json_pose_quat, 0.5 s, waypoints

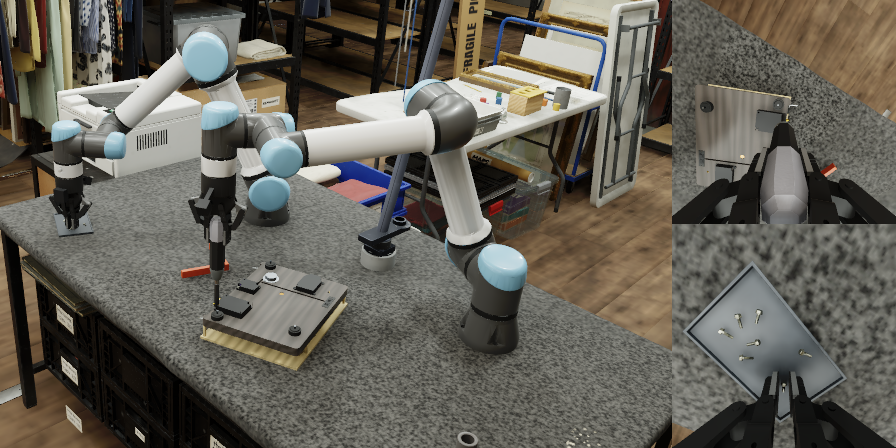R 578 -689 28, 1 -1 -100, -47 88 -1, 11. L 566 -28 263, 1 1 -100, 50 -87 -1, 32. Camera 1482 1122 1032, -67 -59 -44, -69 72 9
{"right": {"position": [0.578, -0.689, 0.028], "rotation": [0.005, -0.243, 0.970, -0.004], "gripper": 0.011}, "left": {"position": [0.566, -0.028, 0.263], "rotation": [0.004, -0.966, -0.259, -0.005], "gripper": 0.032}}

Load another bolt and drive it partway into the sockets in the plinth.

{"right": {"position": [0.578, -0.688, 0.028], "gripper": 0.010}, "left": {"position": [0.568, -0.028, 0.263], "rotation": [0.003, -0.966, -0.259, -0.004], "gripper": 0.022}}
